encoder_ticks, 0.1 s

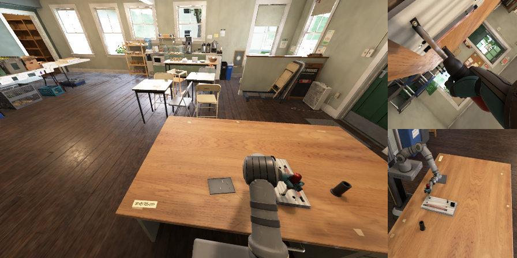R joints -5 52 -23 95 -74 73 52, 401 -299 146, -76 -65 -7, 65 -76 -6, 0, tips 30 55 85, 16 30 60, 5 29 59. Torso joints 505. Base. Camera 25 171 732, 80 11 -59, 13 -99 0
1994,2641,1789,3133,1207,2878,2638,0,30,55,85,16,30,60,5,29,59,505,0,0,2048

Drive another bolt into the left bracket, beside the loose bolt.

1993,2654,1790,3127,1208,2883,2638,0,28,63,80,18,37,44,5,40,46,505,0,0,2048
